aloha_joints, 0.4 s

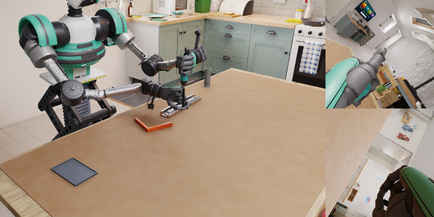R joints 52 0 -71 76 -37 -59 -1, 620 106 128, 86 -47 -19, 47 88 0, 0, tips 18 41 106, 19 53 108, 7 45 63, -11 43 56, -22 42 51. L joints 52 16 -11 74 103 -71 27, 593 51 348, -39 -92 3, -92 39 0, 0, tips 65 -96 79, 21 -44 80, 5 -43 80, -11 -36 77, -29 -49 77. Torso joints 237. Base. Camera 1334 -843 658, -60 69 -41, 75 66 1
[0.905, 0.273, -0.191, 1.290, 1.802, -1.245, 0.475, 0.00, 0.065, -0.096, 0.079, 0.021, -0.044, 0.080, 0.005, -0.043, 0.080, -0.011, -0.036, 0.077, -0.029, -0.049, 0.077, 0.903, -0.005, -1.245, 1.319, -0.638, -1.021, -0.026, 0.00, 0.018, 0.041, 0.106, 0.019, 0.053, 0.108, 0.007, 0.045, 0.063, -0.011, 0.043, 0.056, -0.022, 0.042, 0.051, 0.237, 0.000, 0.000, 0.000]

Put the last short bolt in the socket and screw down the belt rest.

[0.905, 0.275, -0.192, 1.293, 1.800, -1.246, 0.476, 0.00, 0.064, -0.096, 0.080, 0.021, -0.044, 0.077, 0.005, -0.044, 0.077, -0.011, -0.037, 0.073, -0.029, -0.049, 0.076, 0.905, -0.008, -1.243, 1.316, -0.637, -1.020, -0.029, 0.00, 0.019, 0.055, 0.099, 0.023, 0.036, 0.093, 0.007, 0.045, 0.063, -0.011, 0.043, 0.056, -0.022, 0.042, 0.051, 0.237, 0.000, 0.000, 0.000]
